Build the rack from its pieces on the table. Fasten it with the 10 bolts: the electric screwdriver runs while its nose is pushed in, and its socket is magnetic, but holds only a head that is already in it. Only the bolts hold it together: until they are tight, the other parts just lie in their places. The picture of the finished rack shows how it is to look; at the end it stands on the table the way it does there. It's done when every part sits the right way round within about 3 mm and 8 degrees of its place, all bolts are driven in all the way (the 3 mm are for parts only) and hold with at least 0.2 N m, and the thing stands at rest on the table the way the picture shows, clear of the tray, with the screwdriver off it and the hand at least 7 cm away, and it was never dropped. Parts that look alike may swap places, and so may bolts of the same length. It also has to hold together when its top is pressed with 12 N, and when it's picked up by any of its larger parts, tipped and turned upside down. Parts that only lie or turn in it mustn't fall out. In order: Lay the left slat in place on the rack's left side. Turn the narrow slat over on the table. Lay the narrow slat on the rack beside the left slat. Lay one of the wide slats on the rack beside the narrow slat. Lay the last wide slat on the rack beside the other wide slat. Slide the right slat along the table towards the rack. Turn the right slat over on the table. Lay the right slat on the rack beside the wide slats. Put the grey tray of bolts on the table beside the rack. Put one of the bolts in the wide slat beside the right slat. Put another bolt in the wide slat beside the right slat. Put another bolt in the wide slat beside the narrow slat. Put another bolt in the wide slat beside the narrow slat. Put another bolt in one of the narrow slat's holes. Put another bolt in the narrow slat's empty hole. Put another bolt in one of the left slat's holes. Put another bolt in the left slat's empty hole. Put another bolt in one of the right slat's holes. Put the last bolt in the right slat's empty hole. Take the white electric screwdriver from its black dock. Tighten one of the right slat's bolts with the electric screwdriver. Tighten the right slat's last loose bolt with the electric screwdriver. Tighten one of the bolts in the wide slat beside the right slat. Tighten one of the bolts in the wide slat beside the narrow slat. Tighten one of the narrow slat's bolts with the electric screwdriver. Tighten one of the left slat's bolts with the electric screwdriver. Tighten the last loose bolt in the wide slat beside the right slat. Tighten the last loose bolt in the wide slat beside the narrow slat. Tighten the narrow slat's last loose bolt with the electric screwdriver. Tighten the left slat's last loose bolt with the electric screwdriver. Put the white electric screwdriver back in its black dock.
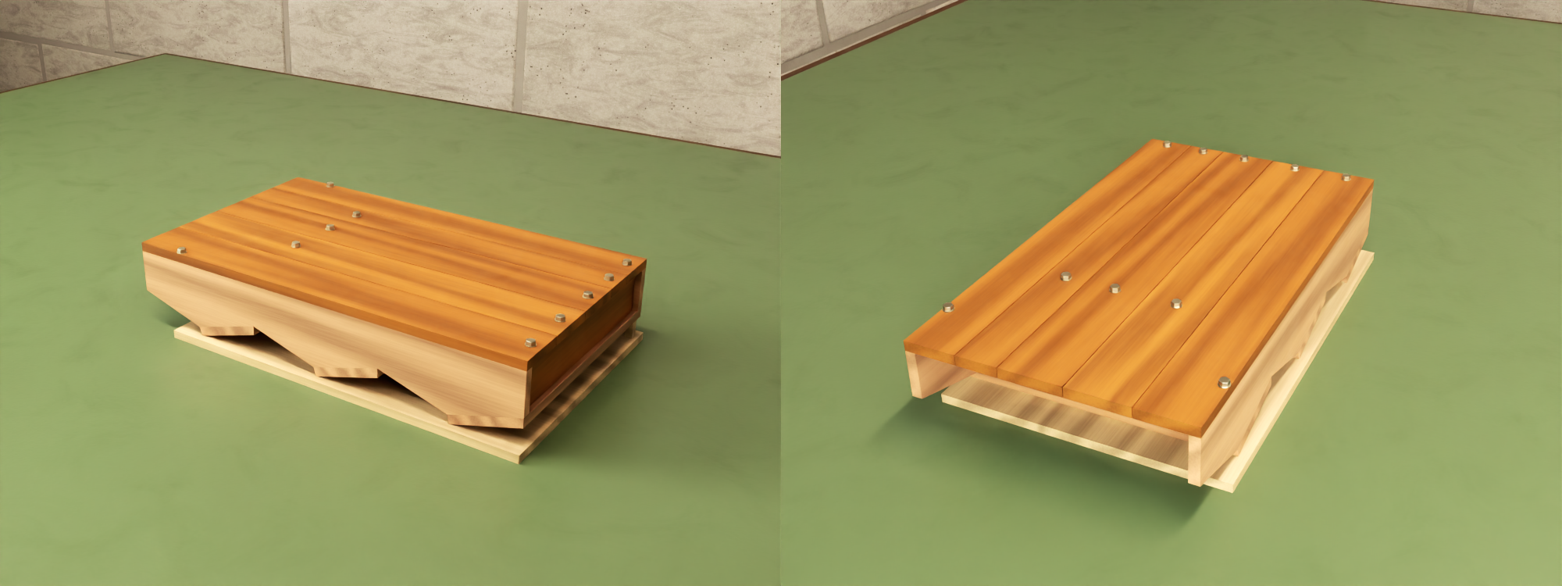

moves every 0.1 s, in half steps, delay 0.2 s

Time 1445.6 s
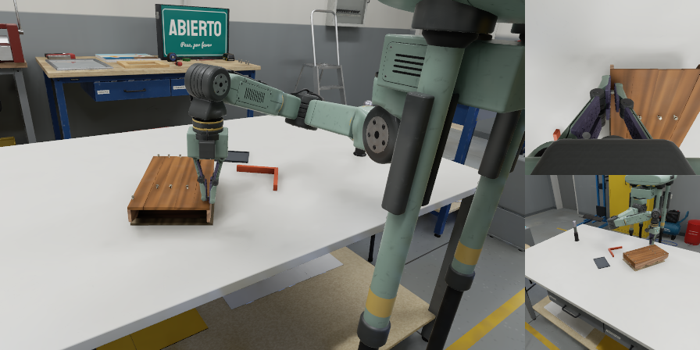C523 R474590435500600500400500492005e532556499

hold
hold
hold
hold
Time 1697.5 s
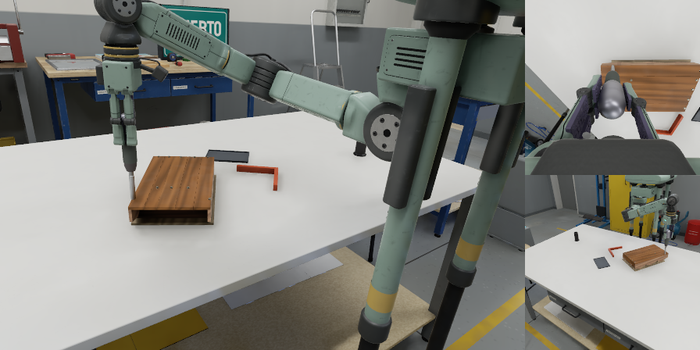C523 R433557434499600498491501600033e503534479

hold
hold
hold
hold
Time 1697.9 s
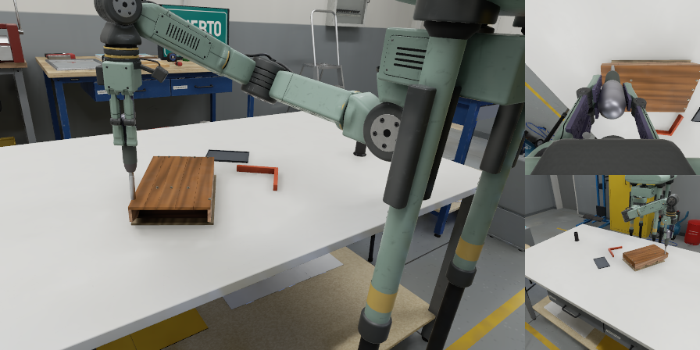C523 R433557434499600499490501600033e503534479

R500508500
hold
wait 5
Re492526495
hold
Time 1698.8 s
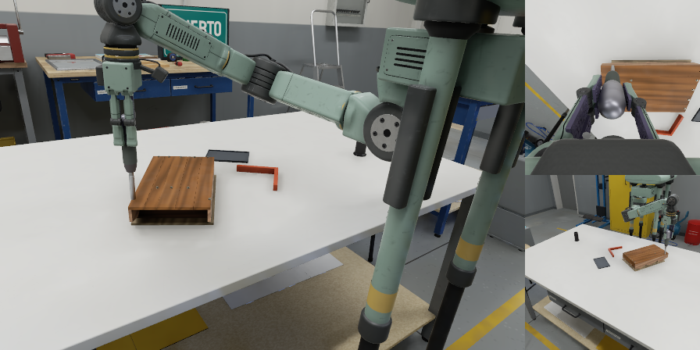C523 R433557434499600498491501600033e503534479

hold
hold
hold
hold
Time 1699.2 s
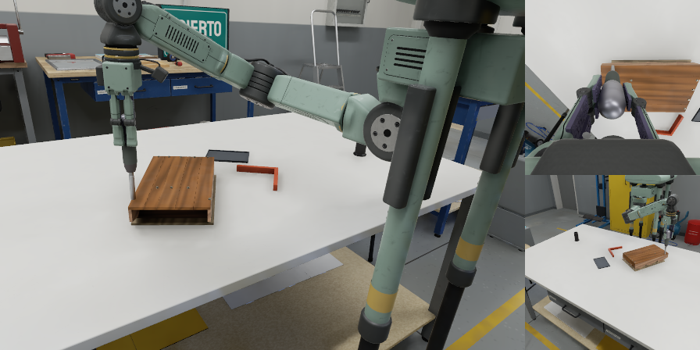C523 R433557434499600498492502600033e502537478

hold
hold
hold
hold
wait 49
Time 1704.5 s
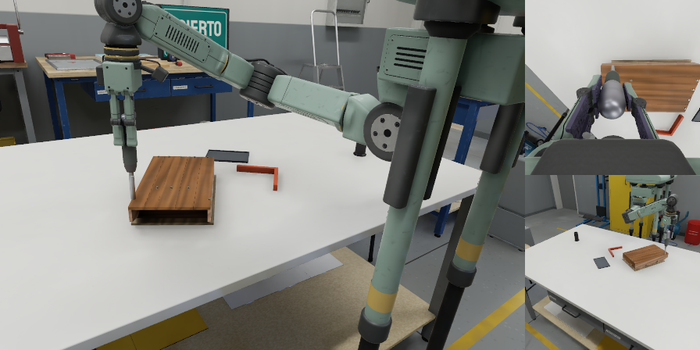C523 R433557434499600498492502600033e502537478

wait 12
R500506498502500500500
R499502492506500501500e498486496
R500500480514500501500e495468490
R501502466524500502500e488452479
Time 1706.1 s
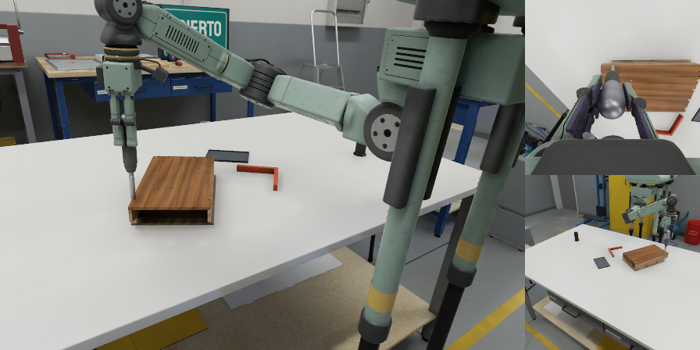C523 R433557433498600500492500600033e502535478

R504506456532500503500e485440469
R504510452534500503500e482436458
R504512452534500503500e480436450
R502512454534500503500e479440444
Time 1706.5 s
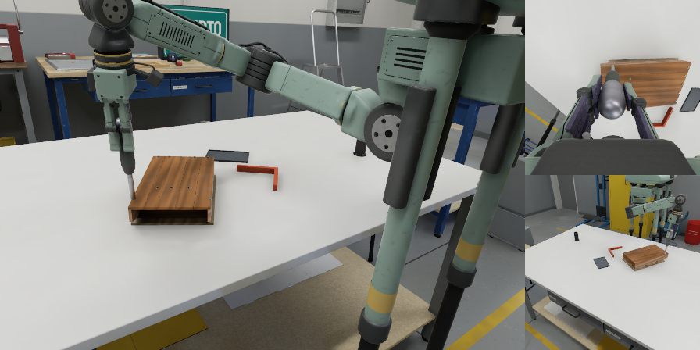C523 R433558425497598522492478597033e498523471

R501512460528500502500e483450446
R502502476516500501500e493462465
R503490492
R508474503e510478503
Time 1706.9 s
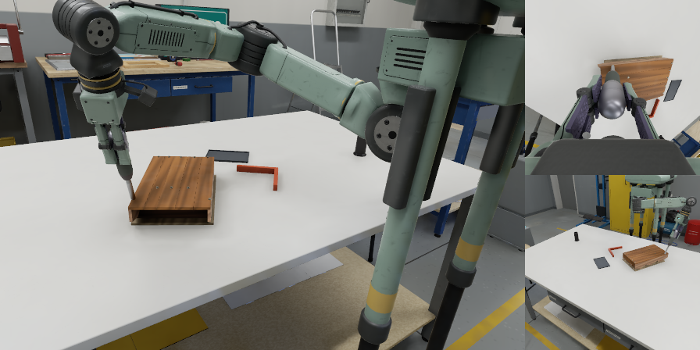C523 R434559417496591541492459591033e495513461

R517468514
R533468533
R552474553496500500500
R565482564494500499500e562490572
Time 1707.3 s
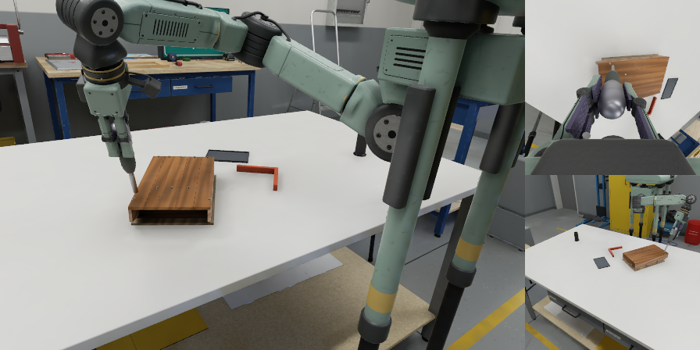C523 R438554420495591540492459591033e499509464

R572488569494500497500
R574492569496500498500
R578492573494502497500e588492572
R578494575494502497500e603472561
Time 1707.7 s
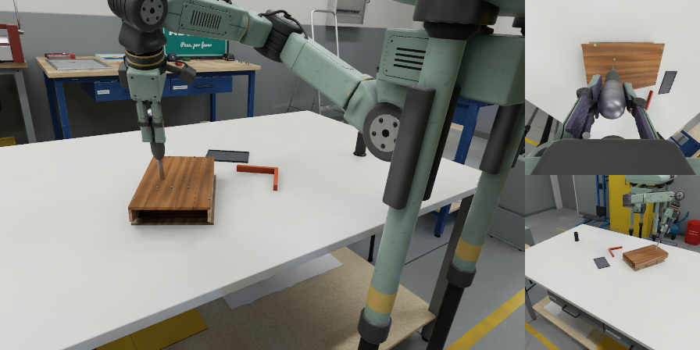C523 R452552434495593537492463593033e513508480

R578494575494500497500
R578494571496500498500e600502555
R576494573494500497500
R576494573494500497500e609508542
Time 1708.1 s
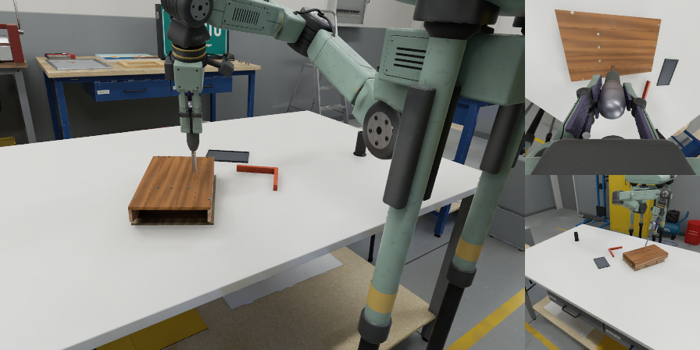C523 R468551450495594533492467594033e534506493

R576494575494500497500e622492529
R580494575496502498500
R578494573496502500500e619510516
R574498571494500499500e622500505
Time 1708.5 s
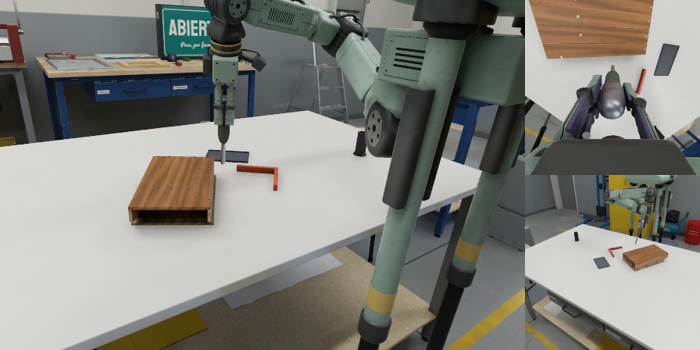C523 R484550465496596529492471595033e558507500

R572496571494500497500
R572494571494500497500e607514493
R576498573494500497500e614506480
R576496571496500500500e607508475
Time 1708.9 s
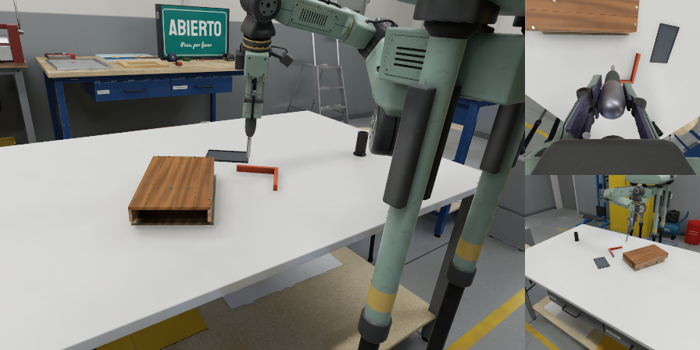C523 R502549482497597523491476597033e583510501

R576496571496500500500e601502469
R574498573496500500500e591502466
R572496573496502498500
R574492573494502497500e572504462
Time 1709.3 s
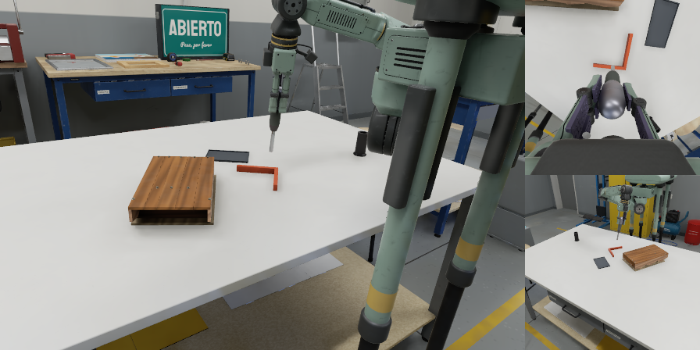C523 R516549495497598520491480597033e605511494

R574492571494500497500e566494458
R574490571496500500500
R572490571496500500500e547508472
R574492575496500500500e541488463
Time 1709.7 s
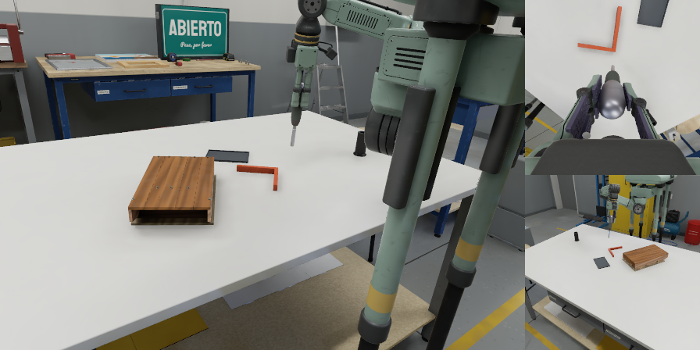C523 R531548511497599516491484598033e618513487

R576492575496500498500e533488467
R576492575496500498500
R574496575496500500500e517514491
R574496573494502499500
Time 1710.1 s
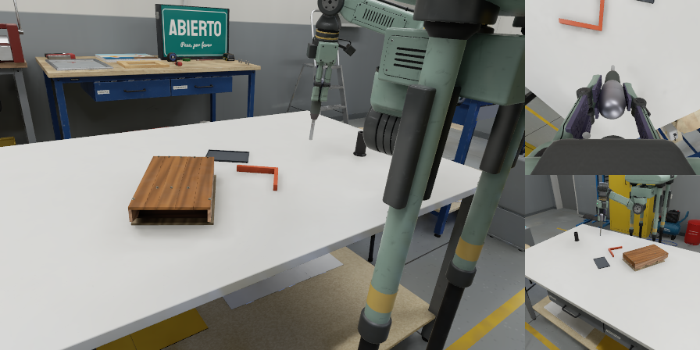C523 R547546526498599512491488599033e626514481

R574496571e509498493
R576494571496500498500e503478486
R576492569496500498500e499478492
R578492571496500500500
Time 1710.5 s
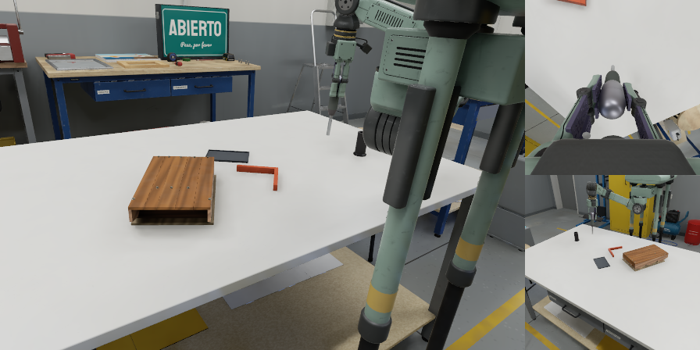C523 R563546542498600507492492599033e628514479

R576494573496500500500e485502515
R574496573494500497500
R572494573496500498500e470496525
R572492573496500498500
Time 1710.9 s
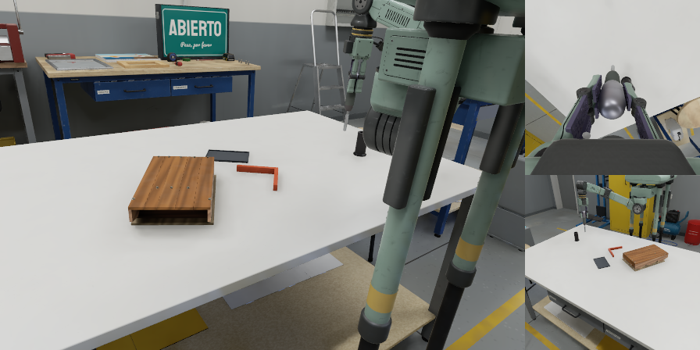C523 R580545557499600503492497600033e625513482

R568494570498500498500
R555504559498500498500
R540516546498500498500
R520522524e485506513
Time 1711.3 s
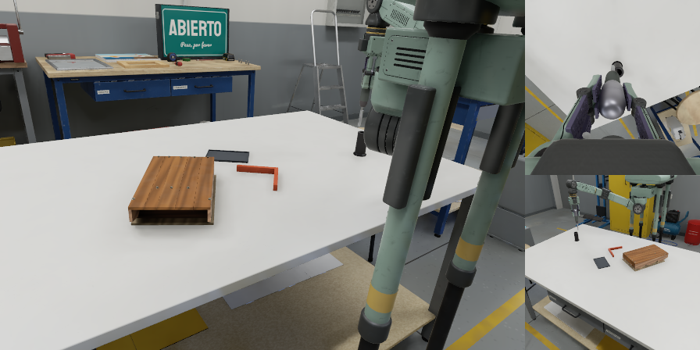C523 R594545571499600499491501600033e616514489

R503522506
R498512500
hold
hold
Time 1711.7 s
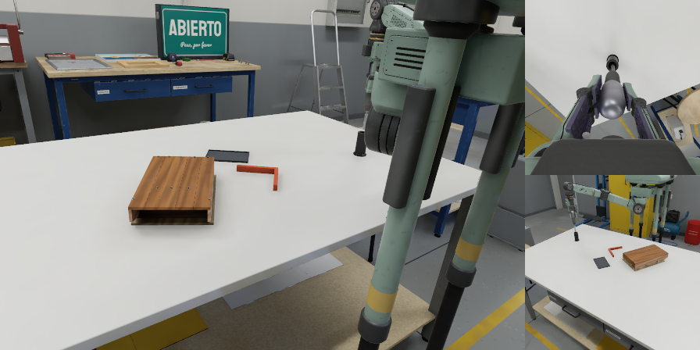C523 R597549574500600499491501600033e615515490

hold
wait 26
R500504500
R500516500
R500530500
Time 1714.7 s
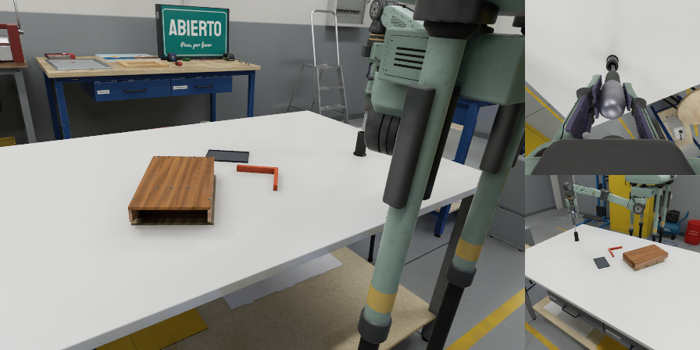C523 R597549574500600499491501600033e615516490

R500540498
R500542498
R500544496e516518495
R500542496
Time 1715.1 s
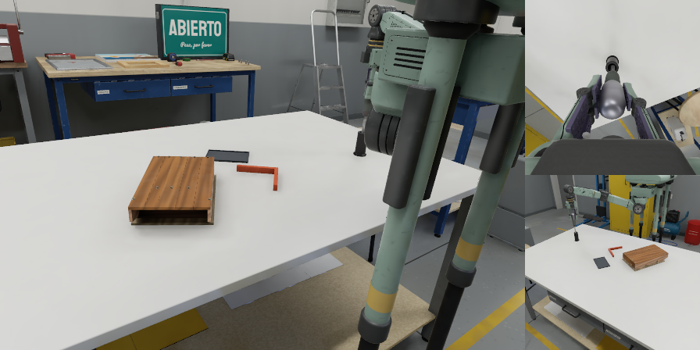C523 R597556574500600499491501600033e618520490

R502542498
R502536500
R500528500
R500518498
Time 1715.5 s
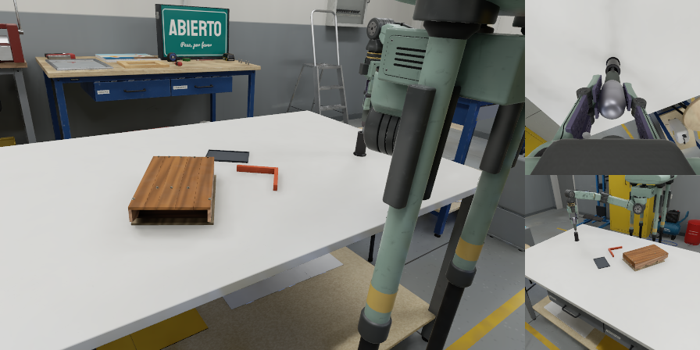C523 R597566573500600499491501600033e621525489

R502512498
R500512500
R500512500
R500508500
